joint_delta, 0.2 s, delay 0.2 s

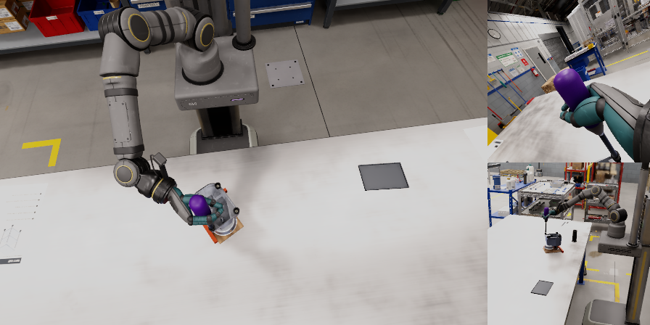R joints 38 51 29 83 71 56 -42, 604 44 281, -7 97 -25, 100 6 -5, 0, tips 13 39 103, 18 50 104, 4 43 104. Torso joints 580. Base. Camera 801 108 870, -46 0 -89, 9 100 -4

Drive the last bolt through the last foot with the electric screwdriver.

R500503500499500500501500t499506498i499497500m500499499
